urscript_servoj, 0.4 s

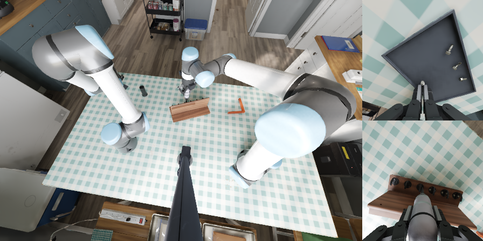R joints 39 15 98 113 91 2, 421 45 186, 2 1 -100, 60 -80 0, 35. L joints -39 22 128 172 91 3, 560 657 31, 28 25 -93, -66 75 0, 2. Camera -100 9 842, 42 6 -91, 15 -99 0
servoj([0.6857, 0.2592, 1.7023, 1.9734, 1.5823, 0.0359]) # right
rq_move(150) # right
servoj([-0.6767, 0.3854, 2.2355, 3.0010, 1.5927, 0.0453]) # left
rq_move(249) # left

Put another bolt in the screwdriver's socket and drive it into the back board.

servoj([0.6854, 0.2517, 1.7103, 1.9767, 1.5814, 0.0353]) # right
rq_move(176) # right
servoj([-0.6767, 0.3874, 2.2357, 3.0033, 1.5926, 0.0453]) # left
rq_move(254) # left
